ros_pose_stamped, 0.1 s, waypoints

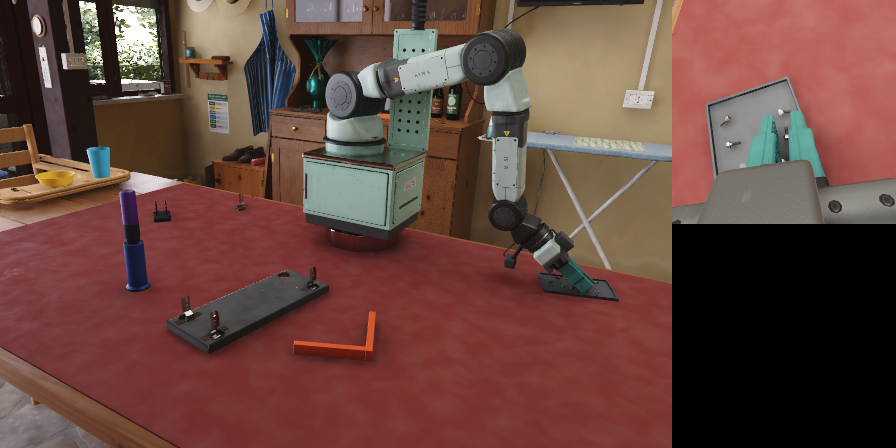R 19 553 784, -10 78 -62, 99 12 0, 14. Camera 1125 572 1240, -82 -47 -33, -51 86 2
pose: {position: {x: 0.0194, y: 0.5533, z: 0.7838}, orientation: {x: -0.595, y: -0.675, z: -0.290, w: 0.327}}
gripper: {position: 0.0135}

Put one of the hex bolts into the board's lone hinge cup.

pose: {position: {x: 0.0194, y: 0.5533, z: 0.7818}, orientation: {x: -0.599, y: -0.672, z: -0.289, w: 0.326}}
